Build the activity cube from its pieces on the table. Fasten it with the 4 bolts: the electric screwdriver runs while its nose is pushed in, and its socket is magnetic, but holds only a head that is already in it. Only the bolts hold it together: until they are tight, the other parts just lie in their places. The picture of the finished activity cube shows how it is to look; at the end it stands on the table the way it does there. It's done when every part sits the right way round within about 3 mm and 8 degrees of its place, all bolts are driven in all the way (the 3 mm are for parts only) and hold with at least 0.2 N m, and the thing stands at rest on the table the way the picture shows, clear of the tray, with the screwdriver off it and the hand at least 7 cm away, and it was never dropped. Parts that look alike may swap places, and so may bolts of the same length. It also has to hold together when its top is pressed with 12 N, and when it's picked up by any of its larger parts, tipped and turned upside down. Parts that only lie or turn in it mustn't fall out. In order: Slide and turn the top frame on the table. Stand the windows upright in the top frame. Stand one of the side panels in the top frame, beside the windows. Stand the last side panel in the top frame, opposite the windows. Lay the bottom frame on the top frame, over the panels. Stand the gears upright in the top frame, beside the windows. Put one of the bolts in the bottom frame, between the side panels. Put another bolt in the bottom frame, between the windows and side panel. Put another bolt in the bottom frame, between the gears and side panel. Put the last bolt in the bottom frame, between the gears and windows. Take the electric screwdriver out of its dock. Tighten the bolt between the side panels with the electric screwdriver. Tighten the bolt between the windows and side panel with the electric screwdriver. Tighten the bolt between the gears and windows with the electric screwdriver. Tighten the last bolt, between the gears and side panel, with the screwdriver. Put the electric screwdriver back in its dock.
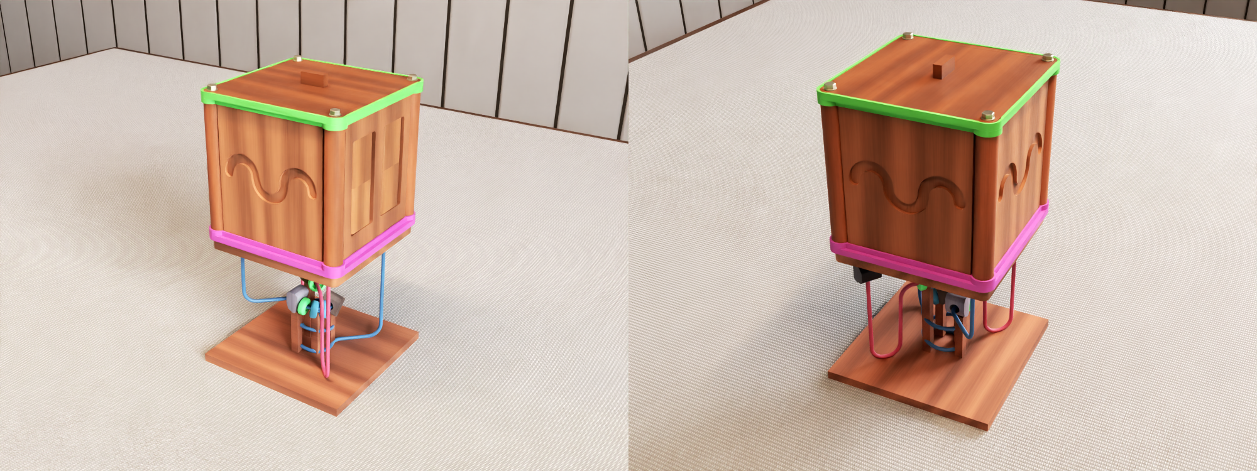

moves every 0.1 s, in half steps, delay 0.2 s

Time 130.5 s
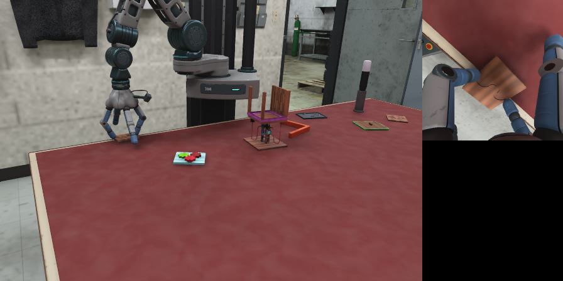C521 R431598525499600500414499449066t500457657i615500646m500542657r383500644e452466541

Ri505500495
R499498502t500501500
R499494502
R498488503500494500500
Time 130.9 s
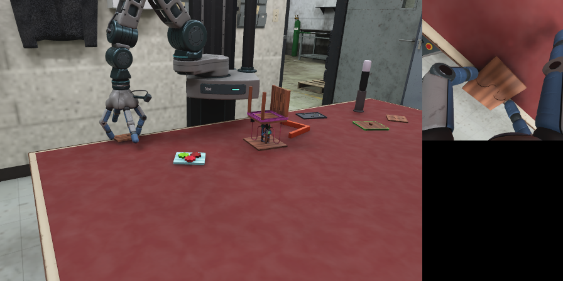C521 R431598525499600500414499449072t500454657i623500639m500545657r376500639e452466541

R497484505497478498500
R497484505495462497500
R495486507491444496500
R495488507488432496500
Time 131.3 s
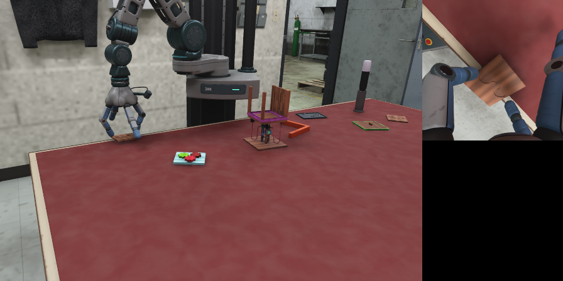C521 R431596526500600499418499443072t500454657i624500638m500545657r376500638e452464543

R495492507487428498500
R497492508486428500500
R497492508484428501500
R494492508483428503500
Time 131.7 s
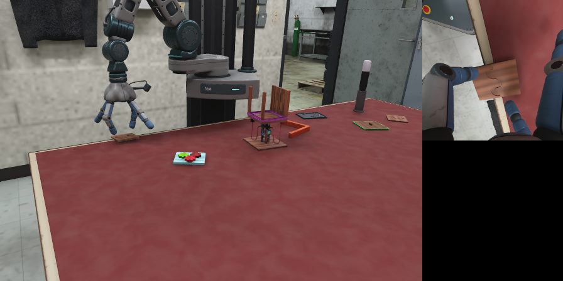C521 R430594527504600492452495412072t500454657i624500638m500545657r376500638e449462549

R494494508483430503500
R494494508480434503500t500505500m500495500
R494498508476438503500
R495502511473446500500t500505500m500495500
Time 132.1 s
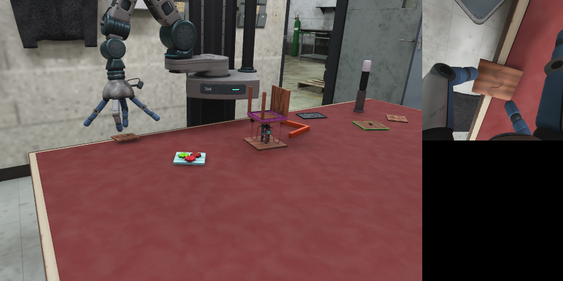C521 R429592528509598483510482402072t500455657i624500638m500545657r376500638e445462557

R491512516466460496500t500504499m500493499
R487522518459474488500t500511497i497500503m500483495r503500503
R487534518458488483500t500500501i500500499m500500501r500500499
R492542511462496481500t500497501m500505501
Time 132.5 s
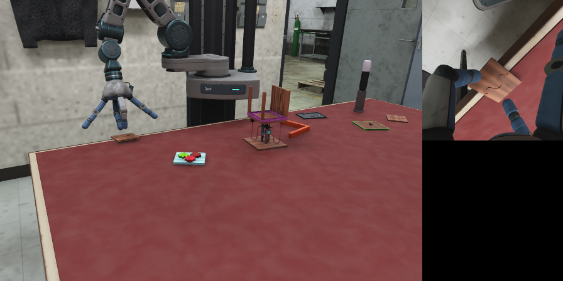C521 R428593530519592467543462418057t500462657i624500638m500538657r376500639e435465566

R501540498473500483500m500508502
R509530487481502489500
R517514475
R518500471497502498500
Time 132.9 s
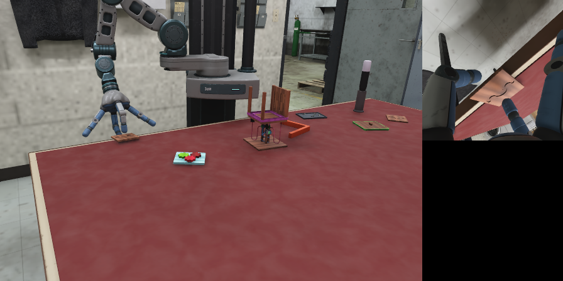C521 R427601531531579447540439432058t500461657i624500638m500538657r376500638e415480578

R517484475
R509472484
R505462493
R502460497
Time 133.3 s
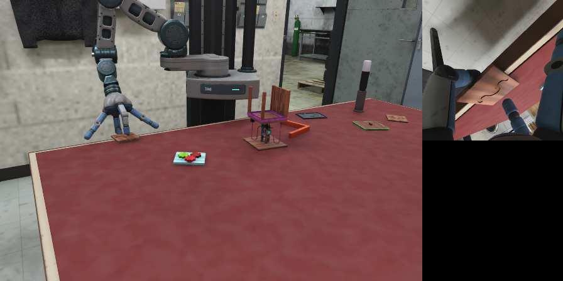C521 R431600526532577445539436433059t500461657i624500638m500539657r376500638e414483575

R501464498
R500470500
R499478502
R499486502
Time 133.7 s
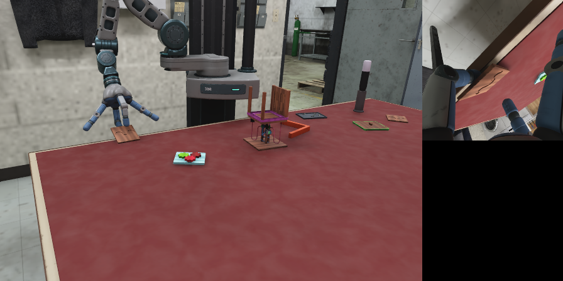C521 R431593525532577445539436433059t500461657i624500638m500539657r376500638e419476576

hold
hold
hold
hold
Rt500505500m500496500
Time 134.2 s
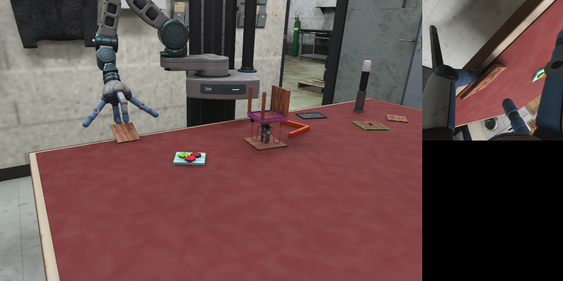C521 R431589525532577445538436433059t500461657i624500638m500539657r376500638e421473577

hold
Rt500505500m500496500
Rt500505500m500496500
Rt500505500m500496500
Rt500505500m500496500
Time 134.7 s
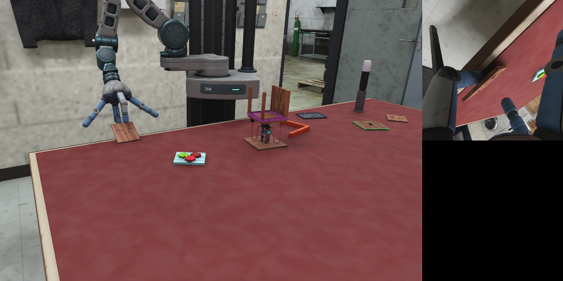C521 R431590525532577445538436433051t500465657i624500638m500535657r376500638e421473577

Rt500505500m500496500
Rt500505500m500496500
Rt500505500m500496500
Rt500505500m500496500
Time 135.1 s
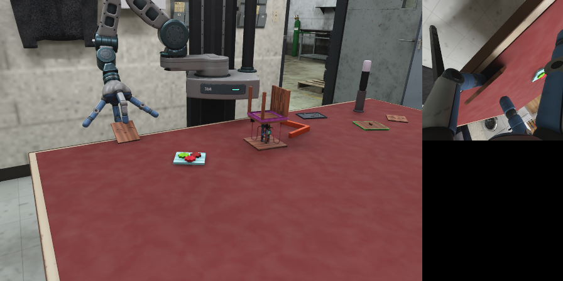C521 R431590525532577445538436433041t500471657i624500638m500531657r376500638e421473577

Rt500505500m500496500
Rt500505500m500496500
Rt500505500m500496500
Rt500505500m500496500
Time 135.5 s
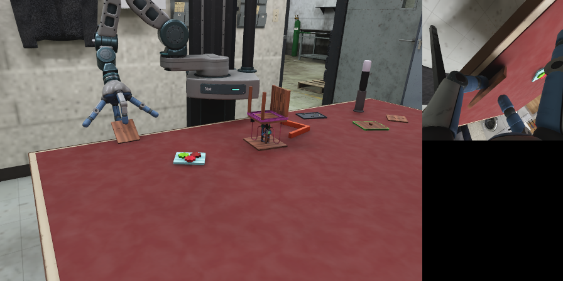C521 R431590525532577445538436433029t500478658i624500638m500526657r376500638e421473577

Rt500505500m500496500
Rt500505500m500496500
Rt500505500m500496500
Rt500506500m500496501
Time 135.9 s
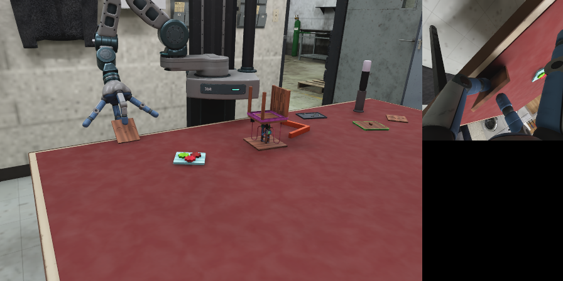C521 R431590525532577445538436433018t500484658i624500638m500521657r376500638e421473577

Rt500506500m500496501
Rt500506500m500495500
Rm500494500
Rt500501499m500498499
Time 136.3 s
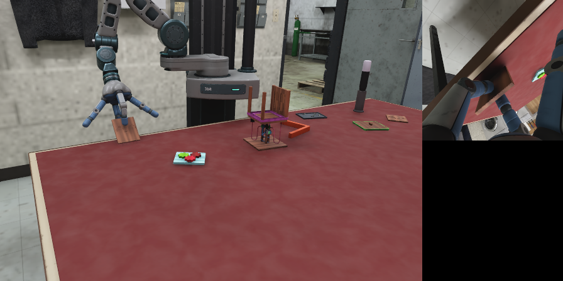C521 R431590525532577445538436433007t500491658i624500638m500517658r376500638e421473577

Rt500504498i498500501m500494497r501500501
Rt500504497i496500503r504500503
Rt500505498i494500505m500494497r505500504
Ri495500504r505500505
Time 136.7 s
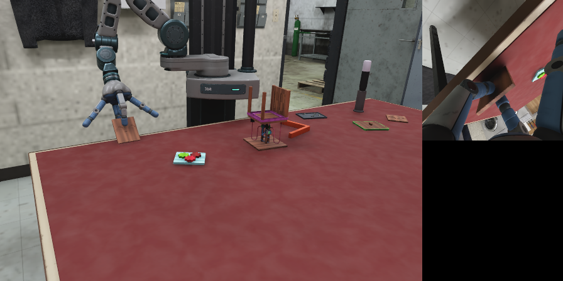C521 R431590525532577445538436433003t500493658i624500638m500515658r376500638e421473577

Ri495500504r507500505
Ri495500504r507500505
Rr504500503
Ri496500503m500493497r502500502
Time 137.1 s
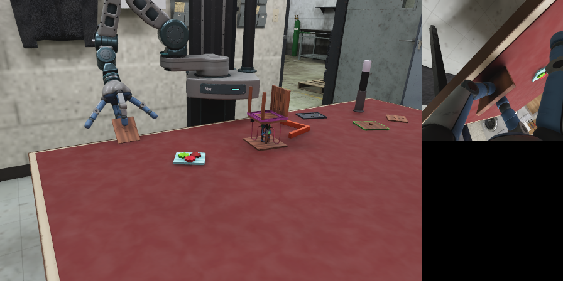C521 R431590525532577445538436433002t500494658i618500643m500515658r383500644e421473577

Rt500509495i496500503m500487493r502500502
Rt500513492i494500504m500480489r504500503
Rt500515491i493500505m500477487
Rt500514491i493500504r503500502
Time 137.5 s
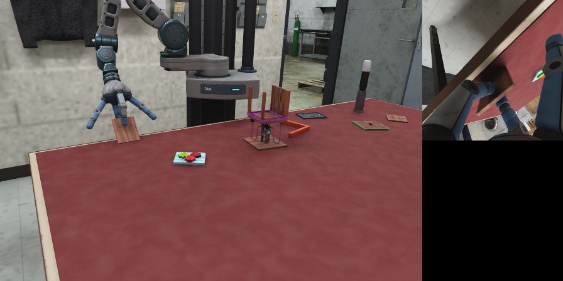C521 R431590525532577445538436433002t500494658i613500646m500514658r387500647e421473577

Ri493500504m500478487r504500502
Ri494500503r504500502
Ri494500503r505500503
Ri495500503r506500503
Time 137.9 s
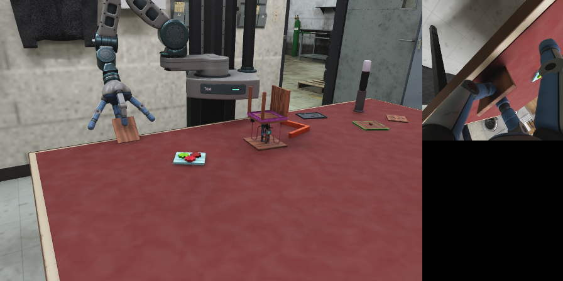C521 R431590525532577445538436433000t500495657i605500652m500514658r391500650e421473577

Ri496500502r506500503
hold
Rr505500502
hold
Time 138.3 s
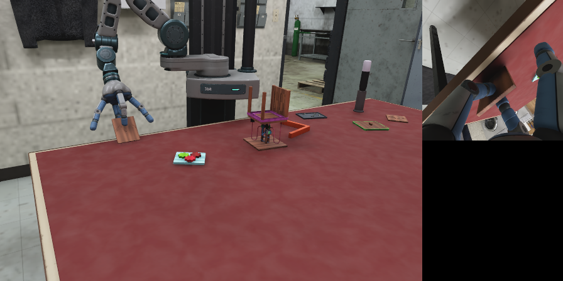C521 R431589525532577445538436433000t500495657i599500655m500514658r397500653e421473577

hold
hold
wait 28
R500496500
R500490500
